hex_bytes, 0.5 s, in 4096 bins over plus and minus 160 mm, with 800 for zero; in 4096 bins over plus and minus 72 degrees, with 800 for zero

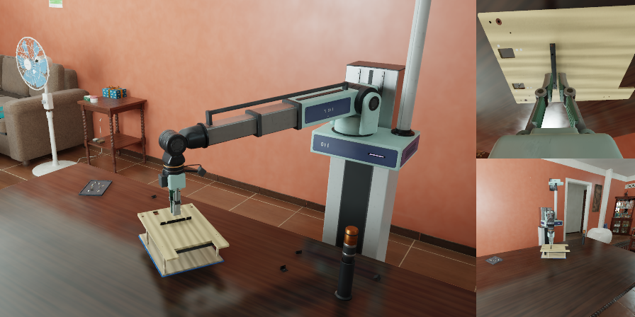R -186 663 1311, 2 100 -1, 45 -2 -89, 10. Base. Camera 792, 1 35 94, 100 -3 0

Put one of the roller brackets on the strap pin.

9E19C87EA7FC7377EDE54800800800
